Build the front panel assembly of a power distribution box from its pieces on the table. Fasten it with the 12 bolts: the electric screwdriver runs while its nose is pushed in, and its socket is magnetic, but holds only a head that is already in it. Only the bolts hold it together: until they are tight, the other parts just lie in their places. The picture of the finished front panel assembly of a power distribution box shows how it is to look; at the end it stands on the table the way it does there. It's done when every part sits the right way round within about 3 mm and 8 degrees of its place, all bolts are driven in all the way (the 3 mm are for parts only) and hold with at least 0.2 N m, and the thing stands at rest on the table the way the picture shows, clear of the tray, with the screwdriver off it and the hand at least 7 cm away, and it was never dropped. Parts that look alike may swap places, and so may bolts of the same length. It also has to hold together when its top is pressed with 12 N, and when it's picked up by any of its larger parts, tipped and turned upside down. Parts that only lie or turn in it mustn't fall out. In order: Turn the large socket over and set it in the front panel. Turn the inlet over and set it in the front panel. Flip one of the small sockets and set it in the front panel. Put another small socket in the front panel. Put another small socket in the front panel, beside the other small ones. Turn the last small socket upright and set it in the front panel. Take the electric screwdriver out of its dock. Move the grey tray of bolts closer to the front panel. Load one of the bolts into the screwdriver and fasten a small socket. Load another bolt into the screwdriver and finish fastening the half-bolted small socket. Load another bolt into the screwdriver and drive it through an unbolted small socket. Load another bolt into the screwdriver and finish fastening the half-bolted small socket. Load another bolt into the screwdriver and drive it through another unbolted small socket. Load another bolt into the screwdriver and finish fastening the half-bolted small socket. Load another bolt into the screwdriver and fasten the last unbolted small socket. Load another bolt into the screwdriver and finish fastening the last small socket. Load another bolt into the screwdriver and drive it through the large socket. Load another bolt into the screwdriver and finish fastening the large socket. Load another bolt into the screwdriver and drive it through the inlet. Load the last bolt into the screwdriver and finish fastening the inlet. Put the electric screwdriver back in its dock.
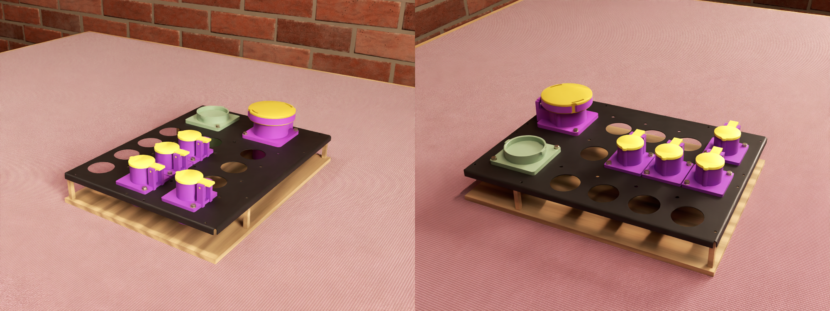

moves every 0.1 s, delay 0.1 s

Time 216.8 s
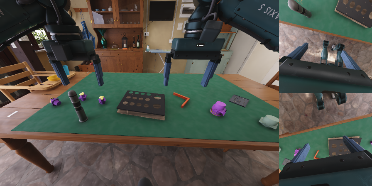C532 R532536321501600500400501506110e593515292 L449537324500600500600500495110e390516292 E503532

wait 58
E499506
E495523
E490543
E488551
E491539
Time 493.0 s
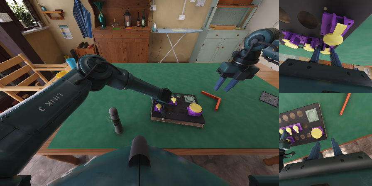C544 R596578336500600499599500483037e624538270 L530621363510576564401500517031e463539312 E500544

L500501501500500500500
hold
hold
hold
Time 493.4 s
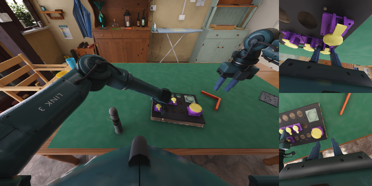C544 R596578336500600499599500483037e623538269 L530620363510576564401500517031e463538312 E500544

hold
hold
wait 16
L500501501500500500514
L500501501500500500506
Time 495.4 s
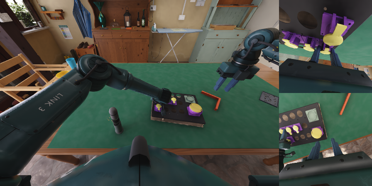C544 R596578336500600499599500483037e623538269 L530621363510576564401500516036e463538312 E500544

hold
hold
hold
L500497499
L500493499e495500502
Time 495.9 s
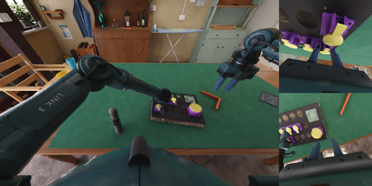C544 R596578336500600499599500483037e623538269 L530621363510576564401500517037e463538312 E500544

Re500500500 L501487500e491501503
L501482501e489501503
L500477501e488498503
Re500498500 L499472501
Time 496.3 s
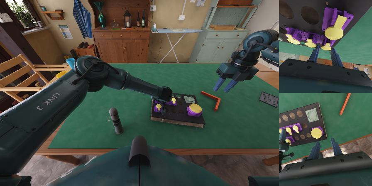C544 R596578336500600499599500483037e623539269 L530615363510576564401500516037e458538313 E500544

L500477500e494488501
L500483500
L500494499
hold
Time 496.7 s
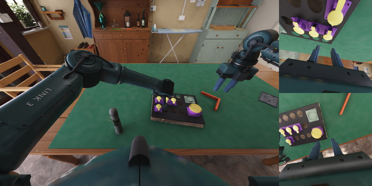C544 R596579336500600499599500483037e623538269 L530607363510576564401500516037e457535313 E500544

hold
hold
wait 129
L500500500500500500529
L499498500499502501500
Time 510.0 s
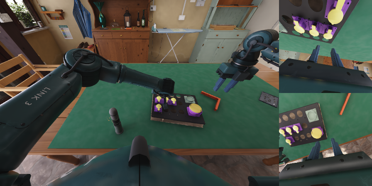C544 R596579336500600499599500483037e623538269 L530607363510576564401500516037e457535313 E500544

L499495499499504503500
L497490498499507506500
L496486496498510508500
L494482495498514511500
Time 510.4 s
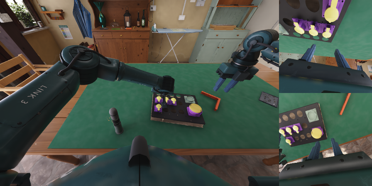C544 R596579336500600499599500483037e623538269 L529603362511578562404492526066e455531313 E500544

L493480494497517514500
L491477492496520516500
L489474490496522517500
L486474488496524517500
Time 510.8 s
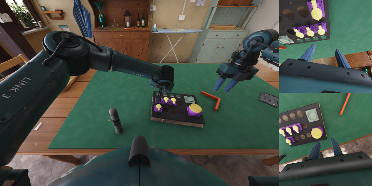C544 R596579336500600499599500483037e623538269 L525593359509583555419474552066e451523312 E500544

L484475488496525516500
L483478487496525516500
L482480486495525515500
L480481484495526515500
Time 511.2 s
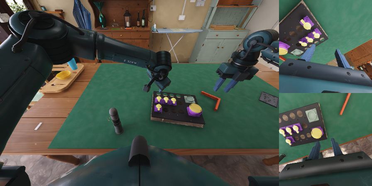C544 R596579336500600499599500483037e623538269 L518584353509588547450463578066e443515311 E500544

L478483484495526514500
L478486483495526513500
L477488482495526513500
L476490481495527512500
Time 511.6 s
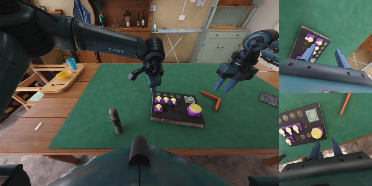C544 R596579336500600499599500483037e623538269 L509577346507592538491462592066e433510309 E500544

L477492481495527511500
L476493481495527511500
L476494480495528511500
L475496479494528510500
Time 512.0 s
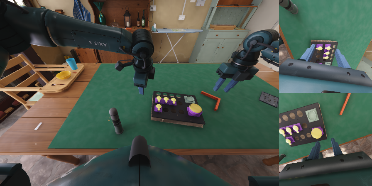C544 R596579336500600499599500483037e623538269 L499574337506595530534470589066e423509307 E500544

L474498479494528509500e476500492
L474499480494528508500
L473500480494528507500
L474502481494528506500
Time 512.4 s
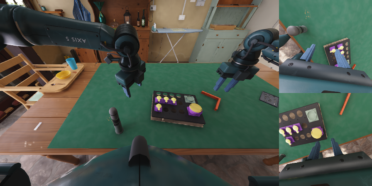C544 R596578336500600499599500483037e623538269 L488573329504598520570483570066e412509304 E500544

L473504481494529506500
L475505480494529505500
L475506479493528505500
L477507480494527504500e481507491
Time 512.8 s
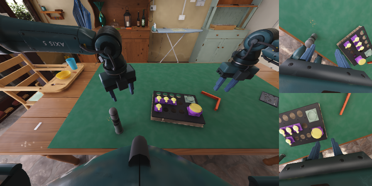C544 R596578336500600499599500483037e623538269 L477575320503599510593494536066e401513301 E500544

L479507482494525503500
L482507485495520502500
L486506489496516502500
L491505492497512502500
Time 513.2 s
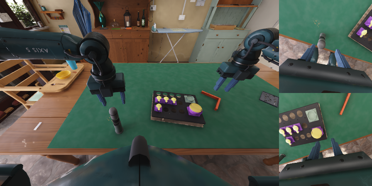C544 R596578336500600499599500483037e623538269 L469578314501600502600499506066e395516297 E500544

L495503495498507501500
L497502498499503500500
L498501500500501500500
hold
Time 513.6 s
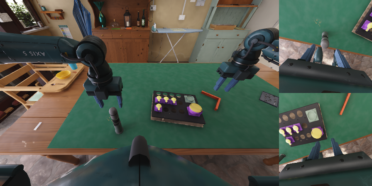C544 R596578336500600499599500483037e623538269 L467578312501600501600499499066e393517297 E500544

hold
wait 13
L500501500
L500504500
L499510500
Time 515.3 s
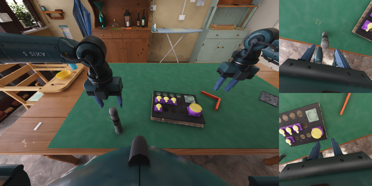C544 R596578336500600499599500483037e623538269 L467579313500600501600500499066e394518297 E500544

L499518500499500500500
L499524500
L500528500e502510505
L500529499
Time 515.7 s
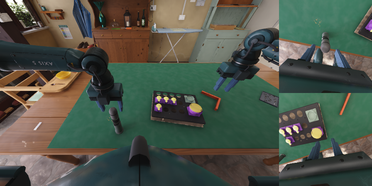C544 R596578336500600499599500483037e623538269 L467589313500600500600500499066e394522299 E500544

L500528499
L500526500
L501521500
L500515500
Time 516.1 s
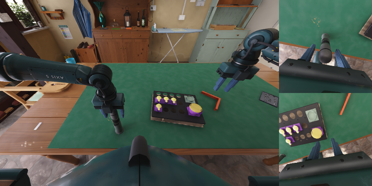C544 R596579336500600499599500483037e623538269 L467600312500600500600500499066e395527301 E500544

L500509500
L500505500
hold
hold
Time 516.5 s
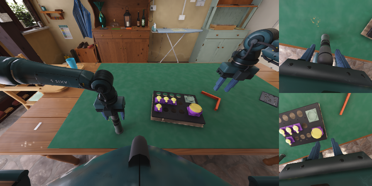C544 R596578336500600499599500483037e623538269 L467602312500600500600500499066e395529301 E500544

L500500500500500500460
L500500500500500500460
L500500500500500500460
L500500500500500500460
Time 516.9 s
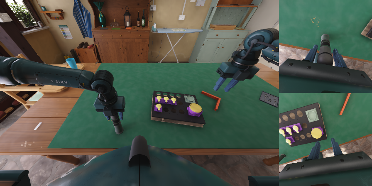C544 R596578336500600499599500483037e623538269 L467602312500600500600500499042e395529301 E500544

L500500500500500500460
L500500500500500500490
L501500500500500500490
L501500500500500500490
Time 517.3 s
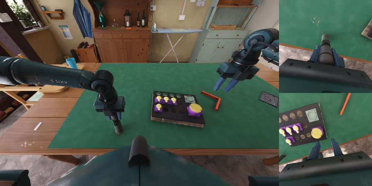C544 R596578336500600499599500483037e623538269 L467602312500600500600500499035e395528301 E500544

hold
L501500500500500499500
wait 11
L501499500
L501498500
L501495500
L500490500
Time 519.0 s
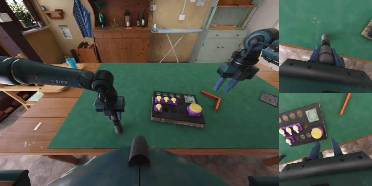C544 R596578336500600499599500483037e623538269 L467602312500600500600500499035e395528301 E500544

L500484500
L500479501
L500473501e499485496
L500469501
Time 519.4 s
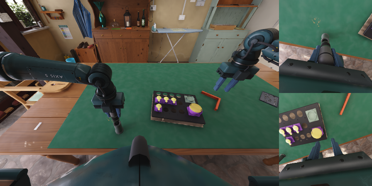C544 R596579336500600499599500483037e623538269 L467594312500600500600500499035e394525299 E500544

L501466501
L500465502500499500500
L498466506500498500500
L495468511500496500500e498486492
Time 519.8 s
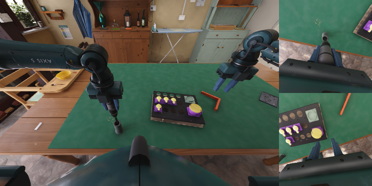C544 R596579336500600499599500483037e623538269 L466580314500600500600500501035e393519297 E500544

L492472518500494500500
L489476525501493500500
L487481530501491500500
L486486532500490500500
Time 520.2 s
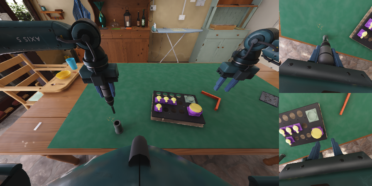C544 R596578336500600499599500483037e623538269 L462569323501600500599499511035e392515295 E500544

L488490530500491500500
L489493526501492501500
L491495521501493500500e503497500
L493496514500495500500
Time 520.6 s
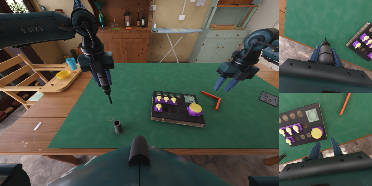C544 R596578336500600499599500483037e623538269 L458566334500600500597499523035e393515296 E500544

L496497508
L499499503
L500500501501500500500
hold
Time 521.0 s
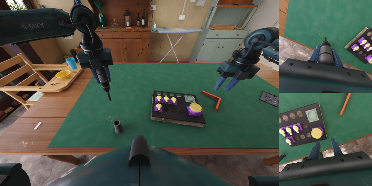C544 R596578336500600499599500483037e623538269 L457565337500600501597499525035e394514296 E500544

hold
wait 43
B500499500
B500497500
B500494500
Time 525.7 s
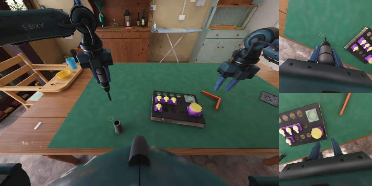C544 R596578336500600499599500483037e624538269 L457565337501600501597499525035e394514296 E500544

B500492500
B500490500
B500488500
B500486500
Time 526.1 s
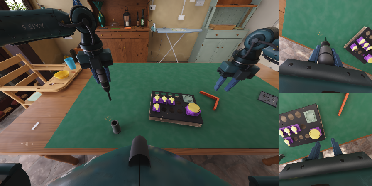C544 R596578336500600499599500483037e624538269 L457565337501600501597499525035e394514296 E500544

B500484500
B500482500
B500480500
B500478500
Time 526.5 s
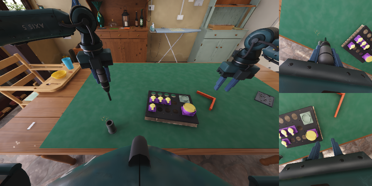C544 R596578336500600499599500483037e623538269 L457565337501600501597499525035e394514296 E500544

B500476500
B500475500
B500473500
B500471500
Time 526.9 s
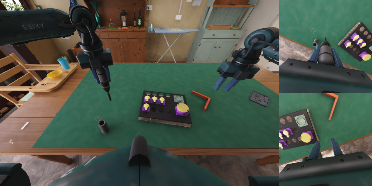C544 R596578336500600499599500483037e624538269 L457565337501600501597499525035e394514296 E500544

B500470500
B500469500
B500467500
B500465500
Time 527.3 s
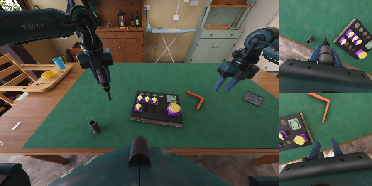C544 R596578336500600499599500483037e624538269 L457565337501600501597499525035e394514296 E500544

L501498500 B500465500
B500464500
B500463500
B500461500
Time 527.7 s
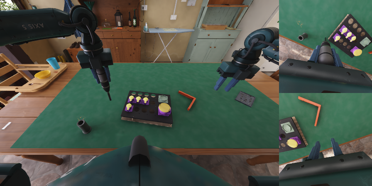C544 R596578336500600499599500483037e624538269 L457565337501600501597499525035e394514296 E500544

B500460500
B500460500
B500460500
B500459500
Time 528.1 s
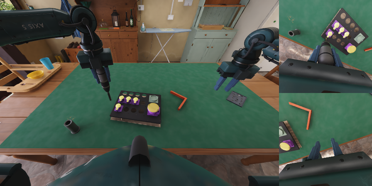C544 R596578336500600499599500483037e623538269 L457565337501600501597499525035e394514296 E500544

B500458500
B500458500
B499458500
B499458500
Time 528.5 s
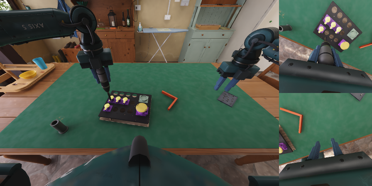C544 R596578336500600499599500483037e623538269 L457565337501600501597499525035e394514295 E500544

B500458500
B500458500
B500458500
B500459500
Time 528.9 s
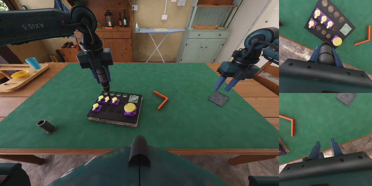C544 R596578336500600499599500483037e623538269 L457565337501600501597499525035e394514295 E500544

B500460500
B500460500
B500460500
B500461500
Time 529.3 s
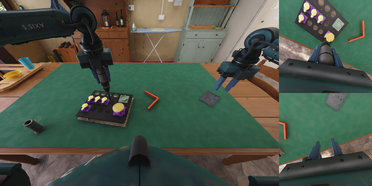C544 R596578336500600499599500483037e621538269 L457565337501600501597499525035e392514296 E500544

B500462500
B500463500
B500464500
B500466500
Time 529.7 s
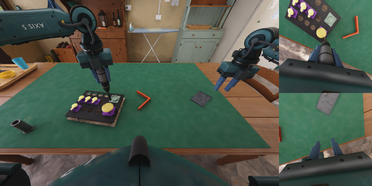C544 R596578336500600499599500483037e623538269 L457565337501600501597499525035e394514296 E500544

B500467500
B500468500
B500469500
B500471500
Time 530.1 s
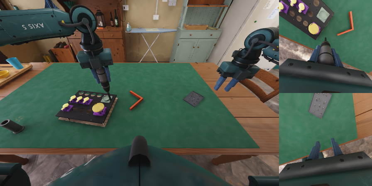C544 R596578336500600499599500483037e623538269 L457565337501600501597499525035e394514296 E500544

B500472500
B500474500
B500476500
B500478500
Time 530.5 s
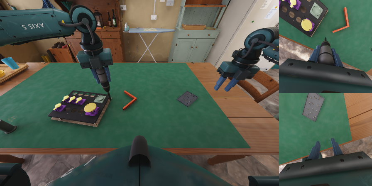C544 R596578336500600499599500483037e623538269 L457565337500600501597499525035e393514296 E500544

B500479500
B500481500
B500483500
B500485500
